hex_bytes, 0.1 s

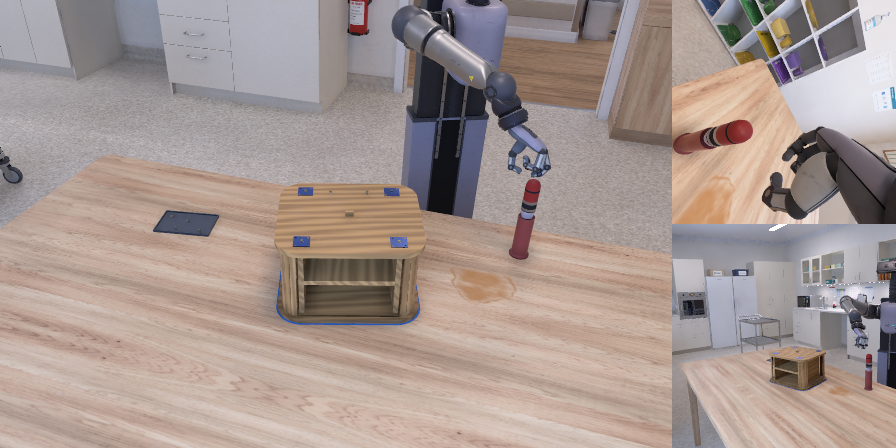R 423 669 1186, -14 96 -24, 89 2 -45, 10, tips 15 23 90, 14 56 91, 6 37 62, -8 34 55. Base. Camera 912, 0 56 83, 100 -1 0

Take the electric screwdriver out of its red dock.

86E8147F5772728714DE2800800800800800800800800800800800800800800800
